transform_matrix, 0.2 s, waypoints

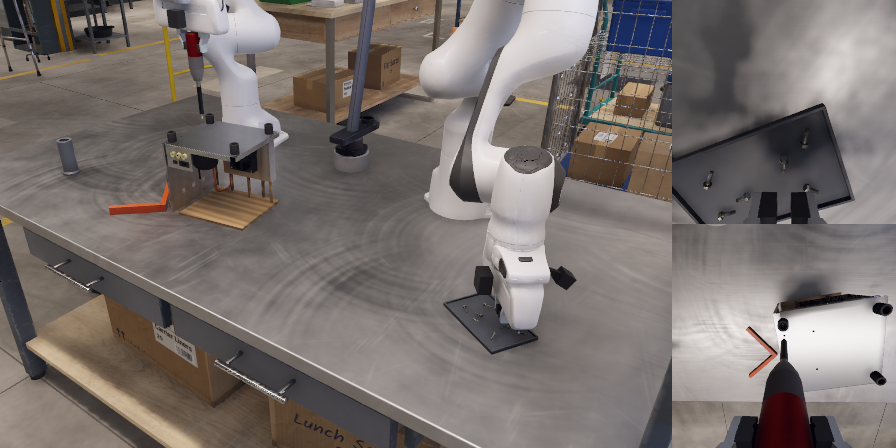R 365 -183 1135, -1 -1 -100, 0 100 -1, 34. L 452 621 801, 0 1 -100, 80 59 1, 9. Camera 1266 853 1408, -71 -51 -48, -58 81 0
right matrix: -1.000 -0.003 -0.008 0.365 -0.002 1.000 -0.008 -0.183 0.008 -0.008 -1.000 1.135; gripper: 0.034
left matrix: -0.595 0.804 0.003 0.452 0.804 0.594 0.006 0.621 0.003 0.006 -1.000 0.801; gripper: 0.009

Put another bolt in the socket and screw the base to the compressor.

right matrix: -1.000 -0.003 -0.007 0.365 -0.003 1.000 -0.008 -0.183 0.007 -0.007 -1.000 1.127; gripper: 0.000
left matrix: -0.580 0.814 0.003 0.453 0.814 0.580 0.006 0.621 0.003 0.006 -1.000 0.788
